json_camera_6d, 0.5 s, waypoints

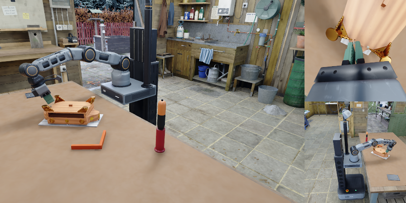R -559 -7 1106, 26 78 56, 58 34 -74, 6. Base. Camera 549, 3 -92 -39
{"arm": {"position": [-0.559, -0.007, 1.106], "rotation": [0.772, -0.521, 0.363, 0.578, 0.339, -0.742], "gripper": 0.006}, "base": [0.000, 0.000, 0.000]}

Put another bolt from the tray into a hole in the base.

{"arm": {"position": [-0.560, -0.002, 1.108], "rotation": [0.773, -0.520, 0.363, 0.577, 0.340, -0.742], "gripper": 0.000}, "base": [0.000, 0.000, 0.000]}
